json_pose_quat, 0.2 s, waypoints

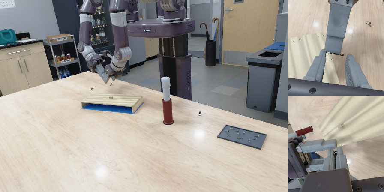R 424 -11 144, 0 75 -66, 0 -66 -75, 6. L 414 16 131, -1 -72 -69, -100 1 0, 40. Base. Camera 1014 999 487, -60 -70 -39, -73 68 -10
{"right": {"position": [0.424, -0.011, 0.144], "rotation": [0.410, -0.912, 0.000, 0.000], "gripper": 0.006}, "left": {"position": [0.414, 0.016, 0.131], "rotation": [0.279, 0.650, -0.652, 0.274], "gripper": 0.040}, "base": [0.000, 0.000, 0.000]}

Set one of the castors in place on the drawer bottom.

{"right": {"position": [0.423, -0.016, 0.148], "rotation": [0.407, -0.913, -0.005, 0.001], "gripper": 0.004}, "left": {"position": [0.413, 0.022, 0.131]}}
